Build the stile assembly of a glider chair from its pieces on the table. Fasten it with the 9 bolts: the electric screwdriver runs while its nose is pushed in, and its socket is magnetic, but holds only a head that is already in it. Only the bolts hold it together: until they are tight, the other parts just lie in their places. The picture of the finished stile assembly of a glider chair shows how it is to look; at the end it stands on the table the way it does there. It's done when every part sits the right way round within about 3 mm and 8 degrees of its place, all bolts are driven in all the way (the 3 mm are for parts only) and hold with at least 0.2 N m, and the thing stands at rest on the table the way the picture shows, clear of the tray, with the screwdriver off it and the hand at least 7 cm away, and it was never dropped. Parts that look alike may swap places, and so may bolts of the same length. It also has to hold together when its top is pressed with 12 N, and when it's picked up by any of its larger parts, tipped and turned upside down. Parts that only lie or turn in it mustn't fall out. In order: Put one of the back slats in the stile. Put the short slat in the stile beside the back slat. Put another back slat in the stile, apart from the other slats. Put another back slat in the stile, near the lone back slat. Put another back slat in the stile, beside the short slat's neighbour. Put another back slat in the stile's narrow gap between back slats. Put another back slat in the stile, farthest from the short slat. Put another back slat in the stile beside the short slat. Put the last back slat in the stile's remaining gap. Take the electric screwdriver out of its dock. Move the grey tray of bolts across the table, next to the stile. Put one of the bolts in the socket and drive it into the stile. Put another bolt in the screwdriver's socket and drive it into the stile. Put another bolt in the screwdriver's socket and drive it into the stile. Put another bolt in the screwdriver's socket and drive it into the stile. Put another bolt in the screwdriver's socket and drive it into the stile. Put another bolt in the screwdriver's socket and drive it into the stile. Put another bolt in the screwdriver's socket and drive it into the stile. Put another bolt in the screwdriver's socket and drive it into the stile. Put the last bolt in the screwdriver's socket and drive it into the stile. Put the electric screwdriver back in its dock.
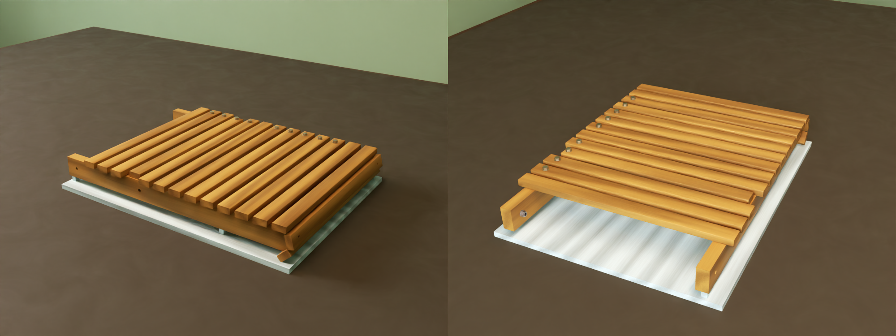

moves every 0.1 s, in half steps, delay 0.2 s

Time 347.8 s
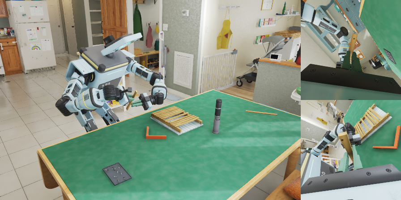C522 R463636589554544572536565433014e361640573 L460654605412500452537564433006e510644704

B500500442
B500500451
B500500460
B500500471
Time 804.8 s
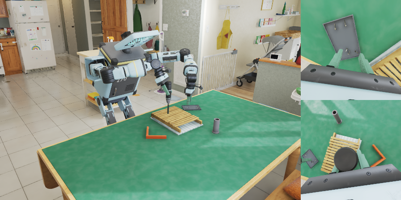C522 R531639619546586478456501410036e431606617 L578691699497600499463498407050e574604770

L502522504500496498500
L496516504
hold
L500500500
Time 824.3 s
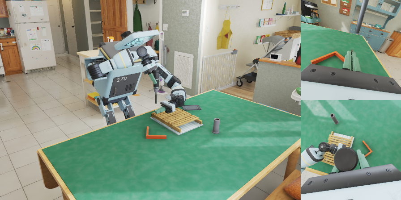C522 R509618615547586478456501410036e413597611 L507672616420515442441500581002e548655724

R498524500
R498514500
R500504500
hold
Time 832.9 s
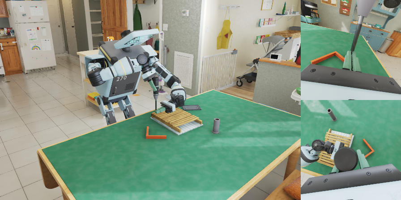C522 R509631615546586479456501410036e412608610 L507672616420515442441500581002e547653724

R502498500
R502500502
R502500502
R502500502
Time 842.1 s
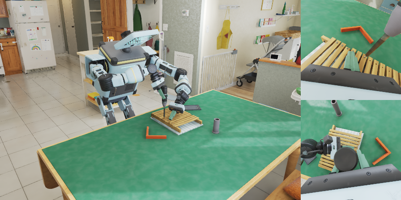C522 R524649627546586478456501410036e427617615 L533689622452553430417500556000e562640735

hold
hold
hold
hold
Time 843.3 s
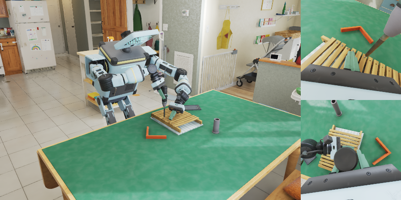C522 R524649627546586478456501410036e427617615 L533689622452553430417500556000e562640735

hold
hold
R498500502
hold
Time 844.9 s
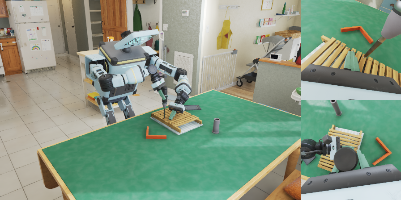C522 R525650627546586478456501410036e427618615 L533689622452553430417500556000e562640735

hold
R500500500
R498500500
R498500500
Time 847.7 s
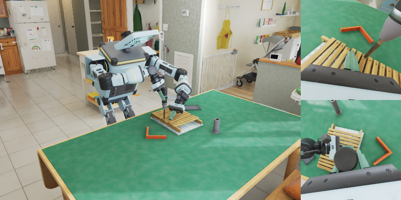C522 R524652627546586478456501410036e427616615 L533689622452553430417500556000e562640735

hold
R498500504
R498500504
hold
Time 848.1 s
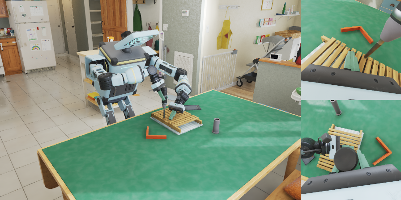C522 R524652628547586478456500410036e427616615 L532689622452553430417500556000e562640735

R498500500
hold
R500500500
R500500500
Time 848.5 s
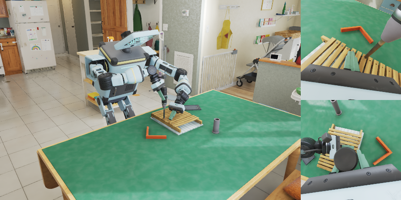C522 R524652628547585478456501410036e426616615 L532689622452553430417500556000e562640735

hold
hold
hold
hold
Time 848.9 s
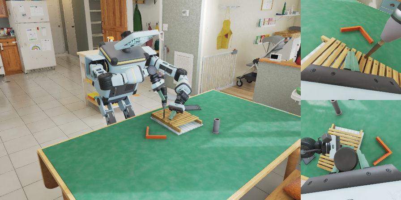C522 R524652628547586478456501410036e426616615 L532689622452553430417500556000e562640735

hold
hold
hold
hold
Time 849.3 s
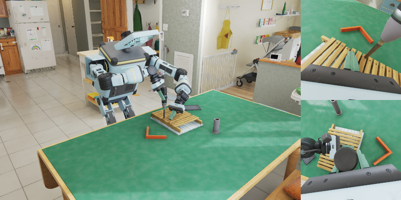C522 R524652628547586478456501410036e426616615 L532689622452553430417500556000e562640735

hold
hold
hold
hold
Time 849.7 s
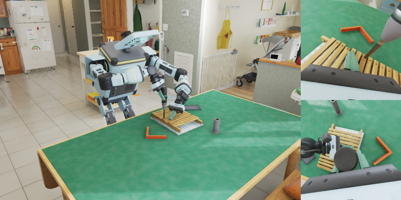C522 R524652628547586478456501410036e426616615 L532689622452553430417500556000e562640735

hold
hold
hold
hold
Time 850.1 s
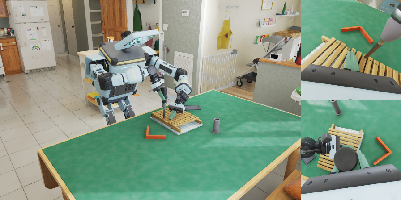C522 R524652628547586478456501410036e426616615 L532689622452553430417500556000e562640735

hold
R500504500
R500508498
R500512498
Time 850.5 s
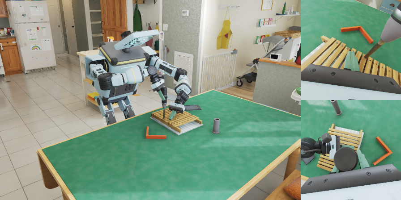C522 R524652628547586478456501410036e426616615 L532689622452553430417500556000e562640735

R500512498
R500512500
R500512500
R500514500
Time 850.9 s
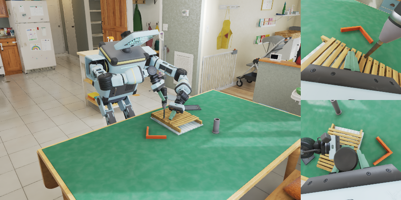C522 R524653628547585478456501410036e426616615 L532689622452553430417500556000e562640735

hold
R500514500
R500516500
hold
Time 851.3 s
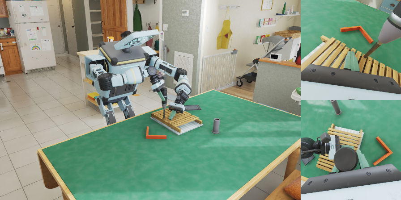C522 R524653628547585477456501410036e426616615 L532689622452553430417500556000e562640735

hold
R500516498
hold
hold
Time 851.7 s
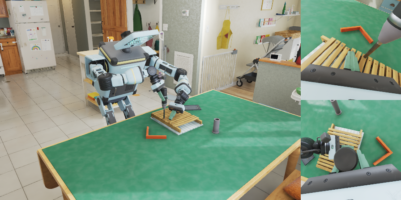C522 R524653628547585477456500410036e426616615 L532689622452553430417500556000e562640735

R500516500
hold
hold
hold
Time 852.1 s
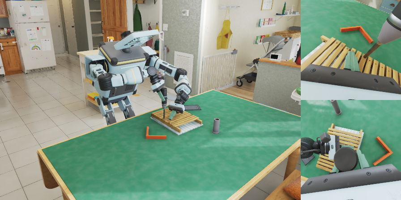C522 R524653628547585478456501410036e426617615 L532689622452553430417500556000e562640735

R500516498
hold
R500516500
hold
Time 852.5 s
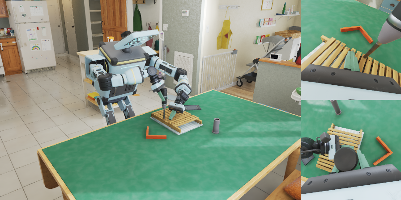C522 R524653628547585478456501410036e426617615 L532689622452553430417500556000e562640735

hold
hold
R500516498
hold
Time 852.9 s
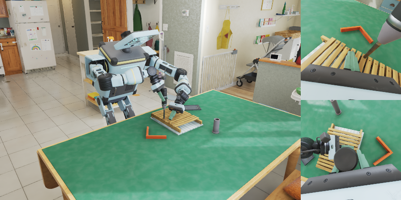C522 R524654628547585477456501410036e426617615 L532689622452553430417500556000e562640735

R500516500
hold
R500516500
hold
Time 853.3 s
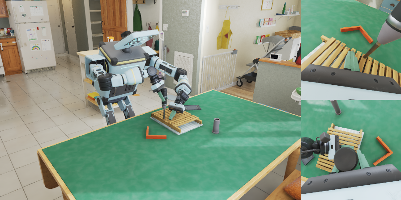C522 R524654628547585477456501410036e426617615 L532689622452553430417500556000e562640735

hold
R500516498
hold
R500516500
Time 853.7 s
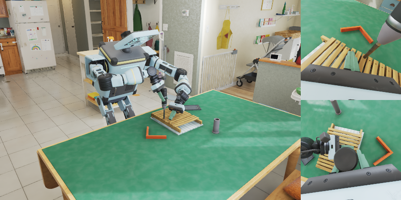C522 R524654628547585477456501410036e426617615 L532689622452553430417500556000e562640735

hold
R500516500
hold
hold
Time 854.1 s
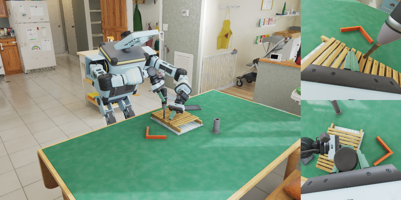C522 R524654628547585477456501410036e426617615 L532689622452553430417500556000e562640735

hold
R500516500
hold
hold
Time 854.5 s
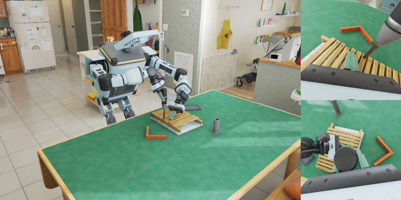C522 R524654628547585477456501410036e426617615 L532689622452553430417500556000e562640735

R500516498
R500516498
hold
hold
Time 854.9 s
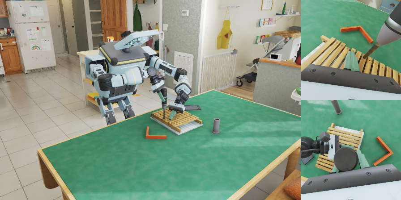C522 R524654628547585478456501410036e426617615 L532689622452553430417500556000e562640735

hold
Re500494500
hold
hold
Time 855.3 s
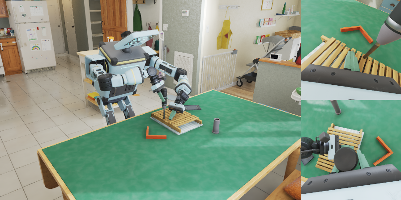C522 R524654628547585478456501410036e426617615 L532689622452553430417500556000e562640735

hold
hold
hold
hold
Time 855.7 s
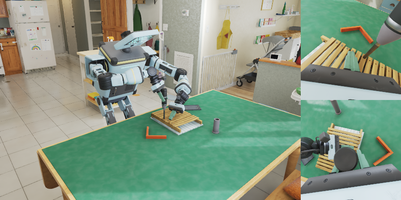C522 R524654628547585478456501410036e426616615 L532689622452553430417500556000e562640735

hold
hold
hold
hold
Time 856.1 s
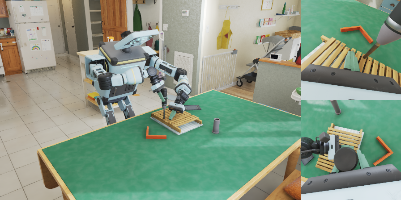C522 R524654628547585478456501410036e426616615 L532689622452553430417500556000e562640735

hold
hold
hold
hold
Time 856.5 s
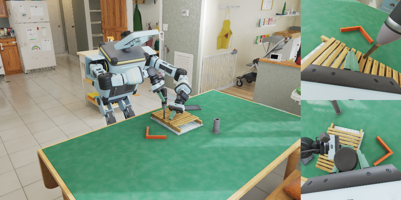C522 R524654628547585478456501410036e426616615 L532689622452553430417500556000e562640735

hold
hold
hold
hold
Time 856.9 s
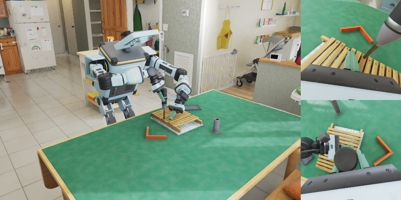C522 R524654628547585478456501410036e426616615 L532689622452553430417500556000e562640735

hold
hold
hold
hold
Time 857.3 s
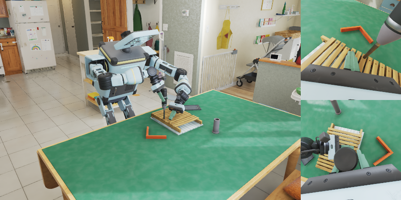C522 R524654628547585478456501410036e426616615 L532689622452553430417500556000e562640735

hold
hold
hold
hold
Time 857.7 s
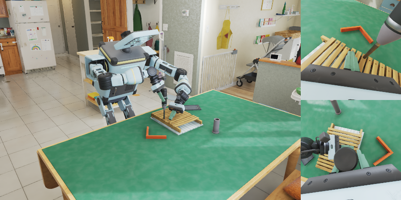C522 R524654628547585478456501410036e426616615 L532689622452553430417500556000e562640735

hold
hold
hold
hold
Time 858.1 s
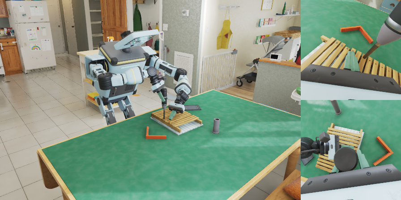C522 R524654628547585478456501410036e426616615 L532689622452553430417500556000e562640735

hold
hold
hold
hold
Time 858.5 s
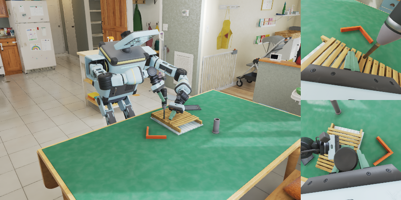C522 R524654628547585478456501410036e426616615 L532689622452553430417500556000e562640735

hold
hold
R500514500
R500510500
